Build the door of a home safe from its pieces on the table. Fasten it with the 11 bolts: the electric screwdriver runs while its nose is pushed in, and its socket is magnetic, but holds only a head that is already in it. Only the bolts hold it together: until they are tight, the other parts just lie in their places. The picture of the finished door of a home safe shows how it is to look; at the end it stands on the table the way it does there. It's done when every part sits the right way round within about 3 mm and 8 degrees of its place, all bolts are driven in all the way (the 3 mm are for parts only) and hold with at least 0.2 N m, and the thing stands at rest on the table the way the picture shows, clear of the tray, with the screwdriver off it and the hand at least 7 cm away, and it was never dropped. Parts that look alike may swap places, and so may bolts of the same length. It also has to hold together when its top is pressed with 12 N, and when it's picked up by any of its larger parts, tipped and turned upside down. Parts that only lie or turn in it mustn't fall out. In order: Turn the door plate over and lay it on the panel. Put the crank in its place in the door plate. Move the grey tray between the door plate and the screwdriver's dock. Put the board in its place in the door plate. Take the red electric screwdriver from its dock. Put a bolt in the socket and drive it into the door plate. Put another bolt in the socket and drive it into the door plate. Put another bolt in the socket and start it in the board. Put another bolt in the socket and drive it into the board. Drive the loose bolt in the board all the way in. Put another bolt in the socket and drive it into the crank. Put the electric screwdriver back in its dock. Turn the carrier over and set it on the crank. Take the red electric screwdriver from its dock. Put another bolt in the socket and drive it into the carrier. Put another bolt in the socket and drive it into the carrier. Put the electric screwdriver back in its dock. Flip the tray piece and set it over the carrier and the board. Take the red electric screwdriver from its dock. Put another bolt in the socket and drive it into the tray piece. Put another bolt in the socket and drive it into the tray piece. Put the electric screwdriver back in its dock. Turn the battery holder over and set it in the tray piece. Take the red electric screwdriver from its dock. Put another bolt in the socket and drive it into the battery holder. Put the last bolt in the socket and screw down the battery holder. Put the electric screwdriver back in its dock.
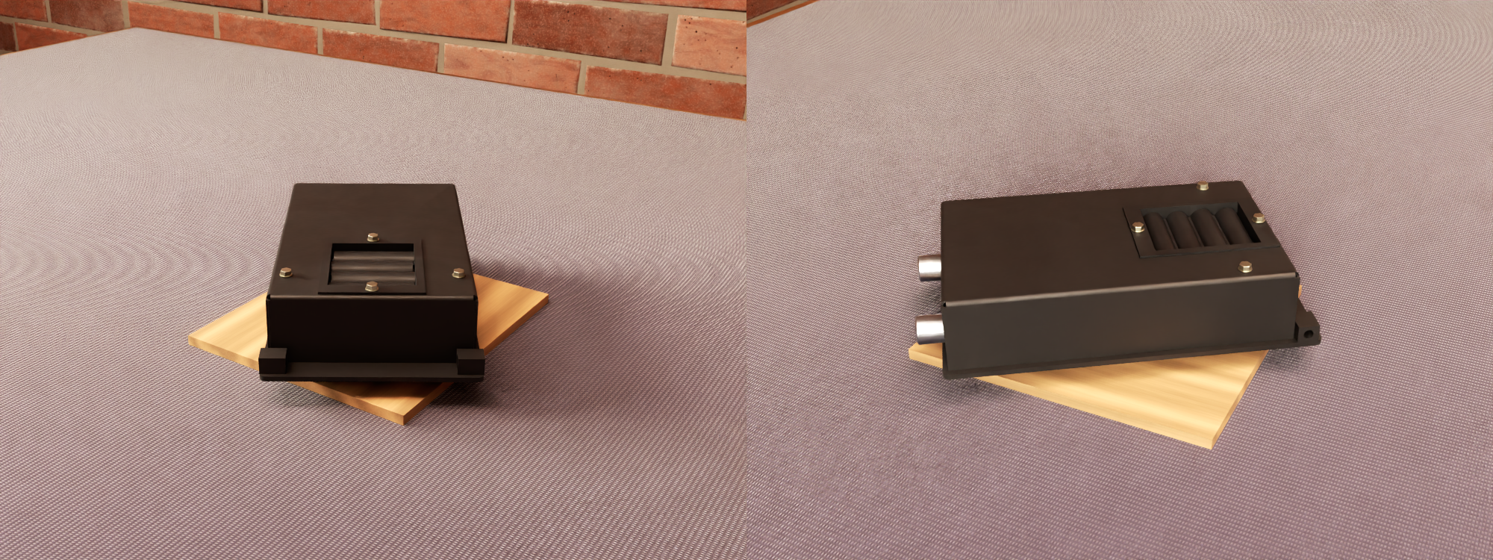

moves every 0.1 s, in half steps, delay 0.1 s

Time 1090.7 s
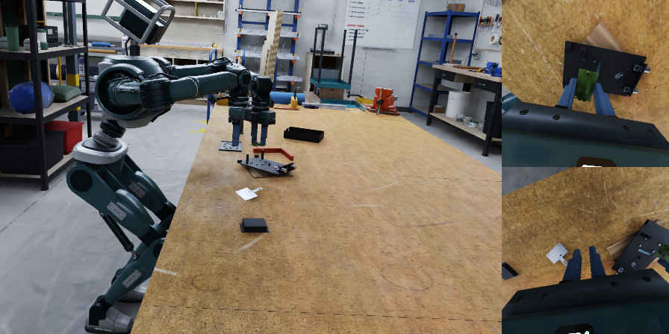C518 R495602611499600499502501600017e443556558 L515612657501600501577500436032e474552720

B501486515
B501494507
hold
hold
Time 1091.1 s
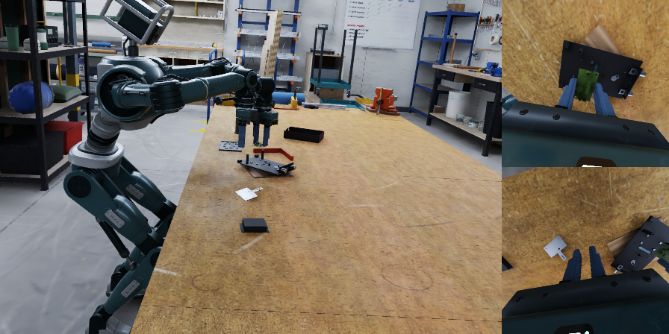C518 R498602609500600499498501600017e447556556 L516612657501600501579500439032e473552719

hold
hold
hold
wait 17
L500504500
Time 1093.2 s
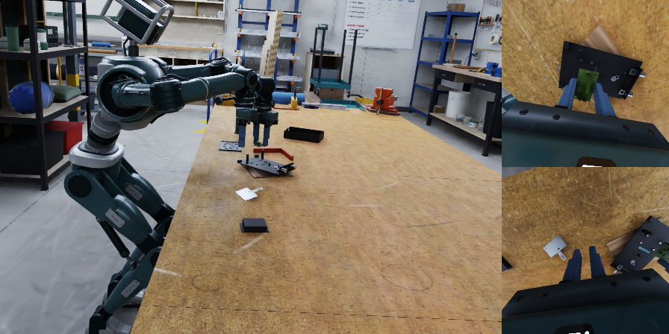C518 R498602610500600499498501600017e447556556 L516612657501600501579500439032e473552719

L499518502
L499534502502500501500
L497546501
L497550501
